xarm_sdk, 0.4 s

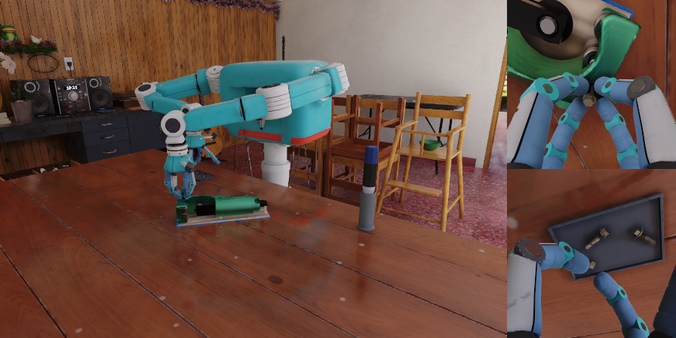R 270 -210 807, 0 0 -100, 91 41 0, 11, tips 0 -12 111, 96 0 109, 0 12 111, -95 0 110. L 568 55 834, 0 0 -100, 91 42 0, 13, tips 0 13 123, 13 0 123, 0 -13 122, -15 0 122. Base. Camera 1192 843 1216, -74 -60 -30, -63 78 -2
right.set_servo_cartesian([269.9, -209.9, 807.4, 179.8, 0.0, 114.4])
right.set_gripper_position(77)
right.move_thumb(0.0, -12.3, 111.0)
right.move_index(96.0, 0.0, 108.6)
right.move_middle(0.0, 12.5, 111.2)
right.move_ring(-95.2, 0.0, 109.5)
left.set_servo_cartesian([568.2, 55.5, 833.9, -179.9, -0.1, 115.0])
left.set_gripper_position(85)
left.move_thumb(0.0, 13.0, 122.6)
left.move_index(12.8, 0.0, 122.8)
left.move_middle(0.0, -13.1, 121.9)
left.move_ring(-14.9, 0.0, 122.2)
base.move(0.0, 0.0, 0.0)

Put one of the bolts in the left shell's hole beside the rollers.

right.set_servo_cartesian([269.8, -209.8, 807.5, 179.8, 0.0, 114.4])
right.set_gripper_position(78)
right.move_thumb(0.0, -11.8, 110.5)
right.move_index(95.3, 0.0, 109.4)
right.move_middle(0.0, 12.3, 110.8)
right.move_ring(-97.0, 0.0, 108.6)
left.set_servo_cartesian([567.7, 55.2, 835.6, -179.9, -0.1, 115.0])
left.set_gripper_position(83)
left.move_thumb(0.0, 13.7, 122.9)
left.move_index(14.0, 0.0, 123.2)
left.move_middle(0.0, -11.9, 122.5)
left.move_ring(-13.1, 0.0, 122.9)
